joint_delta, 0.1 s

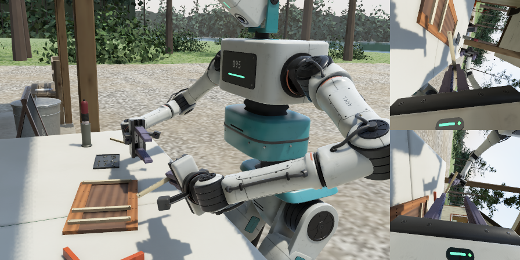R joints 22 50 -43 97 147 -58 -10, 401 -70 911, 0 100 0, 1 0 100, 56. L joints 51 69 -79 105 158 -50 7, 381 116 893, -1 -97 -25, 38 -24 89, 10. Torso joints 330. Base. Camera 656 948 1257, -36 -90 -26, -93 37 2

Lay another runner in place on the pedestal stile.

R500500500501500500500500 L385427616500480525409490
